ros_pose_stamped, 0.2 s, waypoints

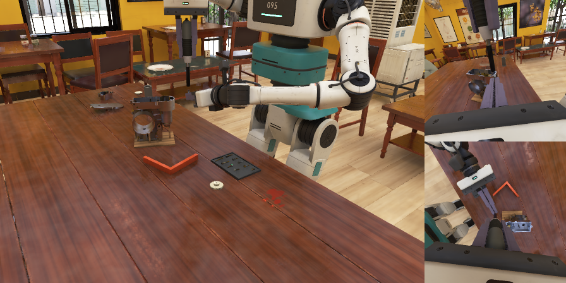R 471 -39 342, 0 0 -100, 82 -57 0, 30. L 470 -28 205, 1 -96 -27, -100 -1 0, 3. Base. Camera 1021 870 553, -52 -73 -44, -82 58 1
right_pose: {position: {x: 0.4708, y: -0.0391, z: 0.3421}, orientation: {x: 0.886, y: 0.463, z: -0.001, w: 0.001}}
right_gripper: {position: 0.0302}
left_pose: {position: {x: 0.4704, y: -0.0279, z: 0.2046}, orientation: {x: 0.566, y: -0.561, z: 0.429, w: 0.426}}
left_gripper: {position: 0.0028}
base: {forward: 0.0000, left: 0.0000, turn_left: 0.000}

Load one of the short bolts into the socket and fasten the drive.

right_pose: {position: {x: 0.4708, y: -0.0391, z: 0.3362}, orientation: {x: 0.965, y: 0.263, z: -0.004, w: -0.003}}
right_gripper: {position: 0.0004}
left_pose: {position: {x: 0.4704, y: -0.0279, z: 0.2049}, orientation: {x: 0.569, y: -0.561, z: 0.425, w: 0.426}}
left_gripper: {position: 0.0000}
